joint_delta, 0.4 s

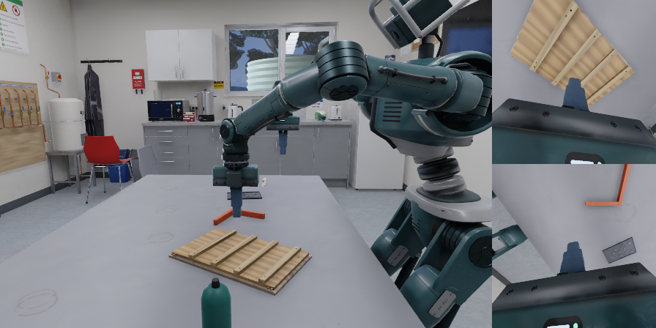R joints 112 44 -110 115 -78 80 -14, 406 -169 236, 0 0 -100, 99 -16 0, 0. L joints 101 26 -122 78 -74 66 -47, 539 168 128, -1 1 -100, -100 4 1, 0. Torso joints 398. Base. Camera 464 944 404, 6 -98 -19, -100 -6 -1

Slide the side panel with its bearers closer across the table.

R428349506419468451334500 L500527467452533488669500 B500500500
